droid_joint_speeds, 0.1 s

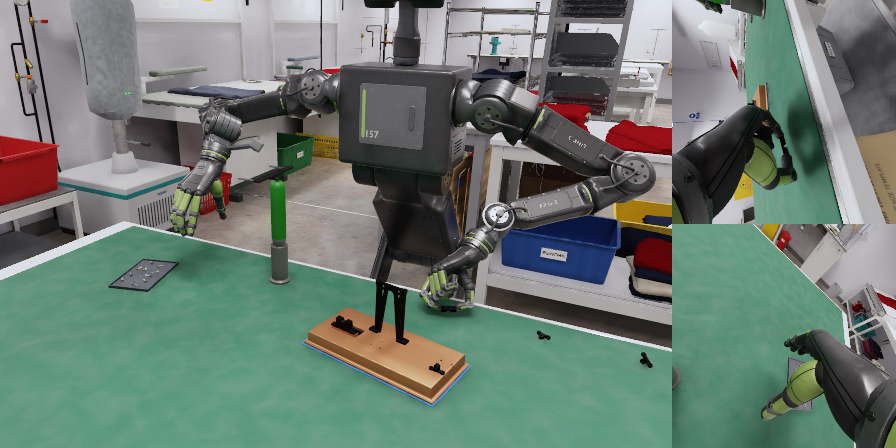R joints 20 74 -26 131 48 -70 50, 410 -309 137, 0 0 -100, 100 0 0, 96, tips 15 -12 123, 21 106 124, 4 106 125, -13 107 122, -28 104 102. L joints -20 67 -32 137 -10 -38 5, 320 231 12, 58 27 -77, -43 90 0, 15, tips 17 -25 106, 18 -67 108, 6 -44 66, -10 -42 59, -21 -40 54. Torso joints 392. Base. Camera 1268 457 562, -83 -43 -36, -46 89 1

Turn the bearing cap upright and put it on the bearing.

[0.00, 0.00, 0.00, 0.00, 0.00, 0.00, 0.00, 0.00, 0.000, 0.000, 0.000, 0.000, 0.000, 0.000, 0.000, 0.000, 0.000, 0.000, 0.000, 0.000, 0.000, 0.000, 0.000, 0.00, 0.00, 0.00, 0.00, 0.00, 0.00, 0.00, 0.88, 0.000, 0.000, 0.000, 0.000, 0.000, 0.000, 0.000, 0.000, 0.000, 0.000, 0.000, 0.000, 0.000, 0.000, 0.000, 0.000, 0.000, 0.000, 0.00]
